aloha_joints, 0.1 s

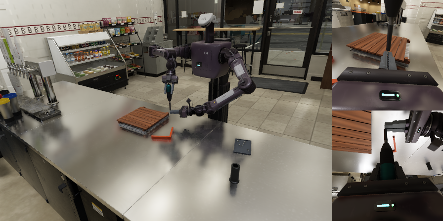R joints 98 28 -90 107 -68 -18 136, 539 15 248, 49 29 -82, -50 87 1, 36. L joints 51 49 -99 95 22 15 -122, 522 18 90, 50 -86 -13, -86 -50 0, 2. Torso joints 702. Base. Camera 1479 1051 751, -60 -68 -42, -73 68 -6
[0.882, 0.853, -1.732, 1.662, 0.387, 0.267, -2.126, 0.01, 1.709, 0.493, -1.573, 1.863, -1.183, -0.314, 2.374, 0.33, 0.702, 0.000, 0.000, 0.000]

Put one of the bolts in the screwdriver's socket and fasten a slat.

[0.882, 0.854, -1.732, 1.662, 0.388, 0.268, -2.126, 0.00, 1.706, 0.499, -1.575, 1.871, -1.181, -0.319, 2.374, 0.24, 0.702, 0.000, 0.000, 0.000]
